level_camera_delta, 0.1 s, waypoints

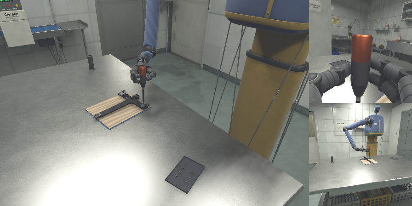R -62 487 1006, 5 0 -100, -100 -1 -5, 28, tips 0 -27 176, 15 24 178, -15 24 178. Base. Camera 669, 0 54 84, 100 0 0

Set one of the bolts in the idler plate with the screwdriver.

R500502500500500501485t500521492i500485496m500485495 B500500500
